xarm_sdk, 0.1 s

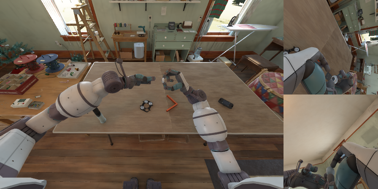R 602 -127 1103, -1 100 -4, 71 3 71, 11, tips 24 34 133, 27 77 135, 9 54 84. L 592 -79 1119, 0 -100 1, -71 1 71, 17, tips 24 -32 134, 25 -84 136, 9 -55 92. Base. Head 0 50. Camera 160 1 1493, 64 0 -77, 0 -100 0
right.set_servo_cartesian([601.9, -127.2, 1103.5, 93.2, -45.1, 178.1])
right.set_gripper_position(77)
right.move_thumb(24.4, 34.5, 133.4)
right.move_index(26.8, 76.8, 135.4)
right.move_middle(8.8, 54.5, 83.6)
left.set_servo_cartesian([591.8, -78.9, 1118.8, 89.5, -45.0, 0.2])
left.set_gripper_position(118)
left.move_thumb(23.9, -32.3, 133.5)
left.move_index(25.4, -83.6, 135.6)
left.move_middle(8.9, -54.8, 92.3)
base.move(0.0, 0.0, 0.0)
head.move(0.0, 50.1)

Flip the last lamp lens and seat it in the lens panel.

right.set_servo_cartesian([603.0, -116.2, 1108.1, 90.4, -44.6, 179.6])
right.set_gripper_position(55)
right.move_thumb(24.6, 35.7, 132.4)
right.move_index(27.4, 73.0, 133.9)
right.move_middle(8.8, 54.3, 83.6)
left.set_servo_cartesian([591.5, -79.4, 1118.8, 89.5, -45.0, 0.1])
left.set_gripper_position(119)
left.move_thumb(24.0, -31.5, 134.2)
left.move_index(26.0, -83.3, 135.6)
left.move_middle(9.0, -54.8, 92.4)
base.move(0.1, -0.1, 0.0)
head.move(0.1, 50.2)
